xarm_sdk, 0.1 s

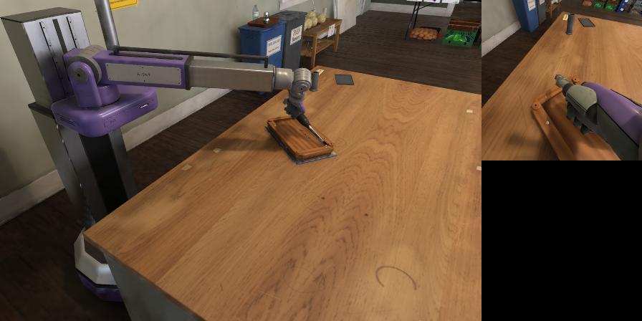R 593 448 78, -46 -25 -85, 10 94 -33, 0, tips 66 95 79, 22 36 72, 5 35 75, -11 33 75, -28 44 78. Base. Camera 1123 -619 698, -47 67 -58, 83 56 -2
arm.set_servo_cartesian([593.2, 448.1, 78.3, -158.9, -24.2, 165.0])
arm.set_gripper_position(0)
arm.move_thumb(65.9, 94.8, 79.1)
arm.move_index(21.9, 36.0, 71.9)
arm.move_middle(4.7, 34.8, 74.6)
arm.move_ring(-11.0, 32.5, 74.7)
arm.move_little(-28.4, 44.2, 77.7)
base.move(0.0, 0.0, 0.0)

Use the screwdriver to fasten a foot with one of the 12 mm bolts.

arm.set_servo_cartesian([585.4, 446.3, 86.1, -159.0, -23.8, 165.1])
arm.move_thumb(64.5, 95.4, 79.3)
arm.move_index(22.0, 36.1, 67.1)
arm.move_middle(4.7, 35.2, 69.6)
arm.move_ring(-11.0, 32.1, 70.2)
arm.move_little(-28.4, 43.9, 76.4)
base.move(0.0, -0.1, 0.0)
